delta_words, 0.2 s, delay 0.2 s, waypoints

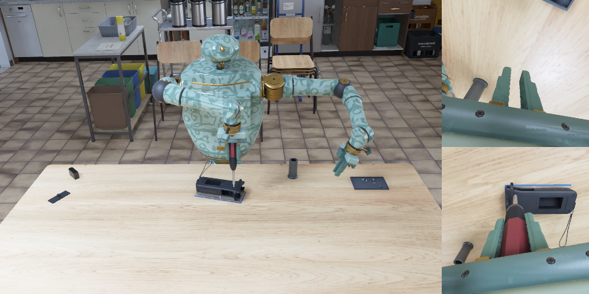R 15 853 1465, 0 100 3, -100 0 8, 30. L 468 1002 1553, -38 92 12, 2 14 -99, 15. Base. Camera 1078, -2 48 87, 100 4 0

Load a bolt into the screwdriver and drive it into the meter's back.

R up 1 tipaway 0 close 30 L right 67 down 11 away 12 tipaway 8 ccw 36 tipright 13 B500500499
